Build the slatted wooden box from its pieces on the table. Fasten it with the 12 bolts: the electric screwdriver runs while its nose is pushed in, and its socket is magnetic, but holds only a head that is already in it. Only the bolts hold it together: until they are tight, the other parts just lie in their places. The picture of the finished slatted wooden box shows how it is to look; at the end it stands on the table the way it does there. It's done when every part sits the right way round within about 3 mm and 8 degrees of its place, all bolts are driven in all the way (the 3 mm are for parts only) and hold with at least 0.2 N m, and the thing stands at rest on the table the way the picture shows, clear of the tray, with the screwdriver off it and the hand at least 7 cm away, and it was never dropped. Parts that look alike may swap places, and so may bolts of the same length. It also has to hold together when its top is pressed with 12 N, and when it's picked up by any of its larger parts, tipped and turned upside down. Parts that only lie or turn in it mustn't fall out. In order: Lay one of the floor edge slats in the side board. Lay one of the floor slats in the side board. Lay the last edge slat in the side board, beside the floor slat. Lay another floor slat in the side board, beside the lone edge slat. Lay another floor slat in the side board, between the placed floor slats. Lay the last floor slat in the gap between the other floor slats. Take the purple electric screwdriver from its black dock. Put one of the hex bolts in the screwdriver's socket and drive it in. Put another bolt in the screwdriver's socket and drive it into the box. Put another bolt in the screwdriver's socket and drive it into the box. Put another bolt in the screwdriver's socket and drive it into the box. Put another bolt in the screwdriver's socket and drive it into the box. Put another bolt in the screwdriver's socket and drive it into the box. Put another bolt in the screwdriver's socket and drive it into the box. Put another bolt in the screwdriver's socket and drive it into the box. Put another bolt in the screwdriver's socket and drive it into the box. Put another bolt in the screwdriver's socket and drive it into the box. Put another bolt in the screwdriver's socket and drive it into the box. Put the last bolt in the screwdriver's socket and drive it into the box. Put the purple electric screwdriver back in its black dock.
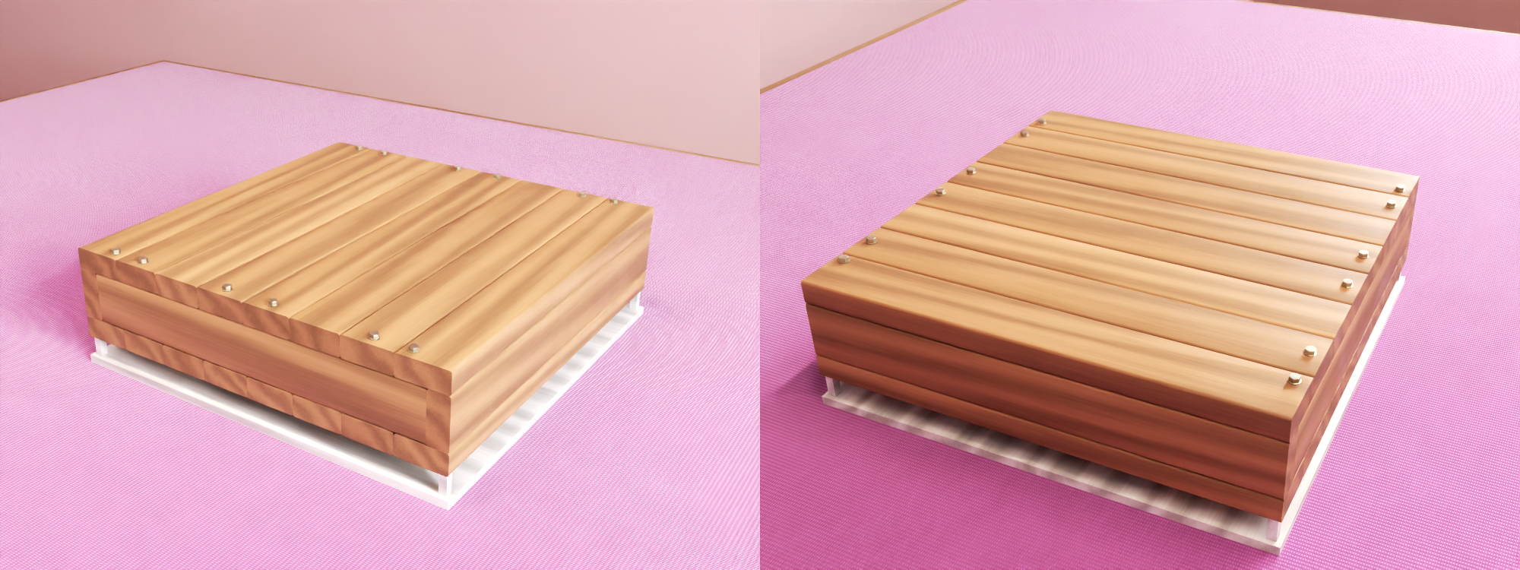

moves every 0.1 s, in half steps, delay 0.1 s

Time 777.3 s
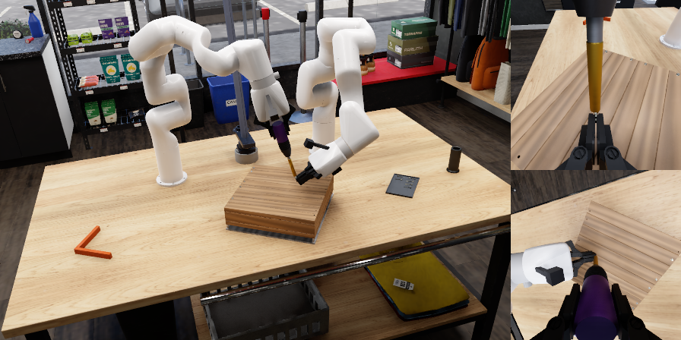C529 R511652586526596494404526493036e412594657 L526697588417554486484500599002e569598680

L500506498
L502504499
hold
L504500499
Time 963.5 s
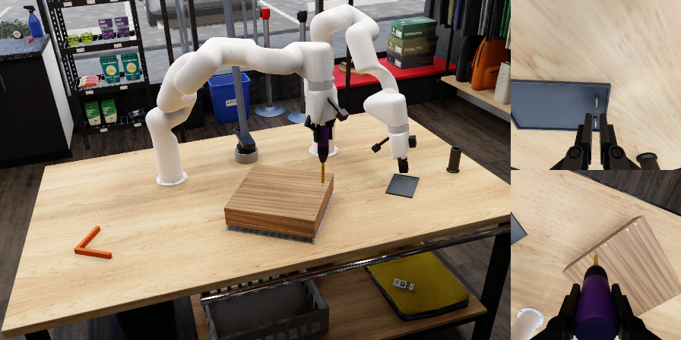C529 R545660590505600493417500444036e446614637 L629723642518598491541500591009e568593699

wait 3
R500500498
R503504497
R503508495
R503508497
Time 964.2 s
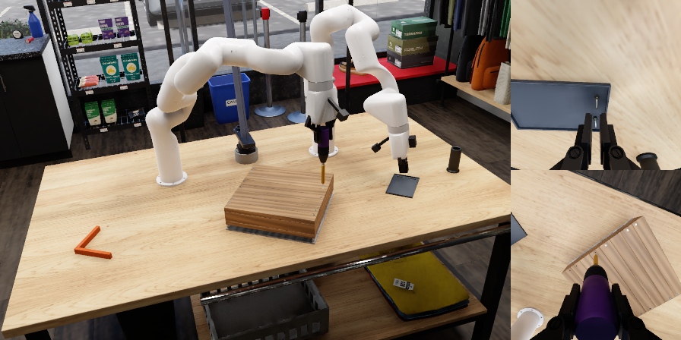C529 R545661590505600493417500444036e446614637 L629723642518598491541500591009e568593699

hold
R500502500
hold
R500500500
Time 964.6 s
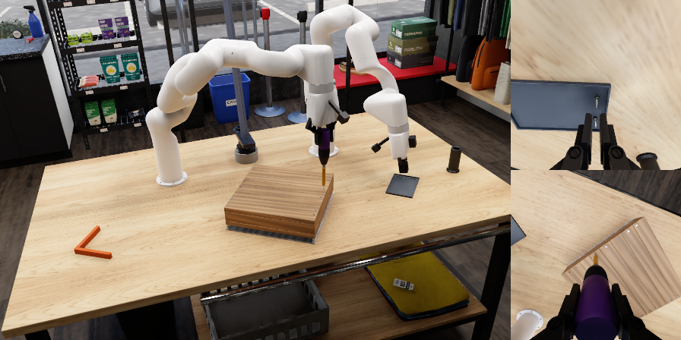C529 R545662589505600493417500444036e446614636 L629723642518598491541500591009e568593699

hold
R500498502
hold
hold
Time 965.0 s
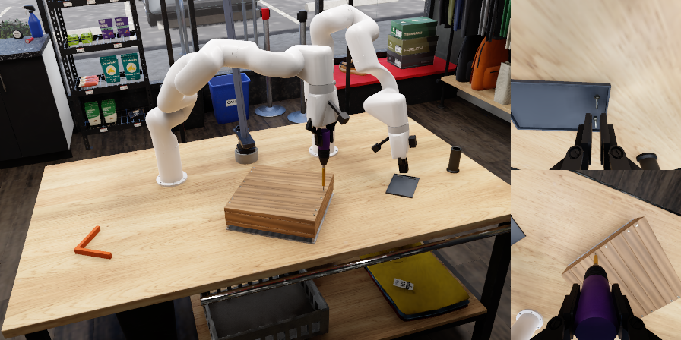C529 R545662589505600493417500444036e446614636 L629723642518598491541500591009e568593699

hold
hold
hold
hold
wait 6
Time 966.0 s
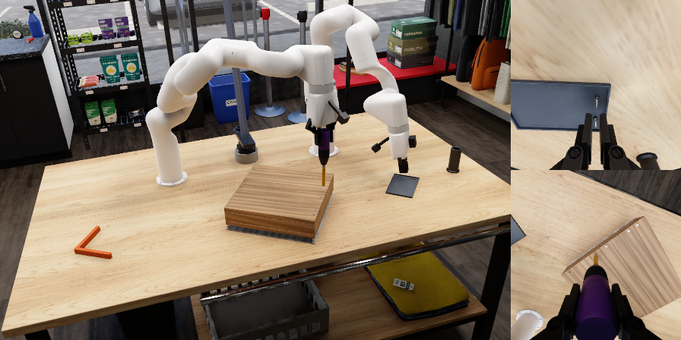C529 R545662589505600493417500444036e446614636 L629723642518598491541500591009e568593699

hold
hold
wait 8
R502498499
hold
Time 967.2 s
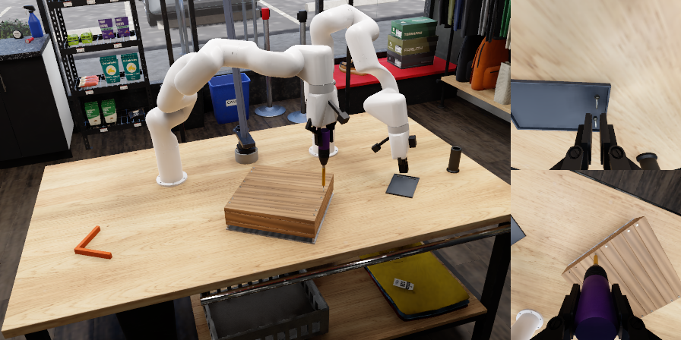C529 R545662589505600493417500444036e446614636 L629723642518598491541500591009e568593699

hold
hold
hold
hold
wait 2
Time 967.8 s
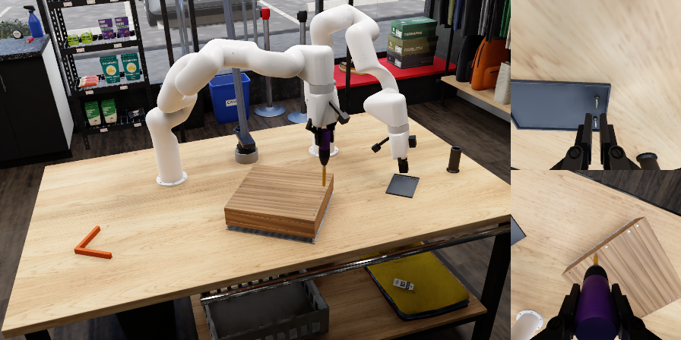C529 R546662589505600493417500444036e446614636 L629723642518598491541500591009e568593699

hold
hold
hold
hold
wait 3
